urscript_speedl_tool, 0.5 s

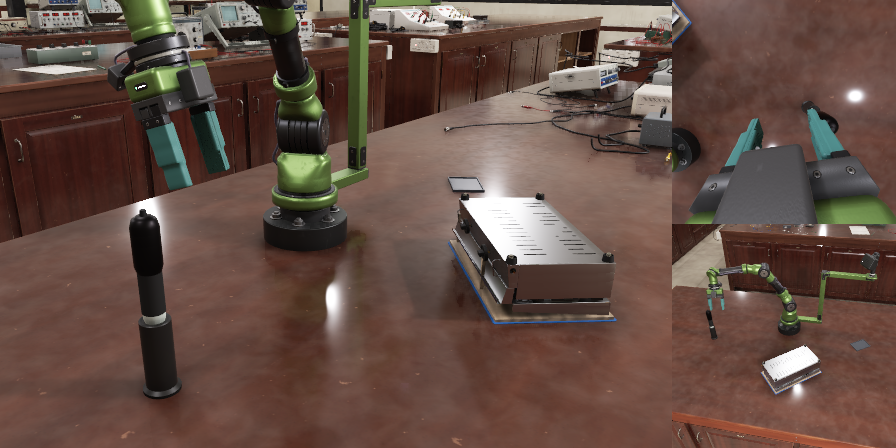R -165 208 731, 26 96 -12, -42 0 -91, 65. Camera 479, 0 35 94, 100 0 0

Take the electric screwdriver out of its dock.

speedl(in_tool([-0.121, 0.107, -0.022, -0.16, 0.46, 0.36]), a=5)
rq_move(77)
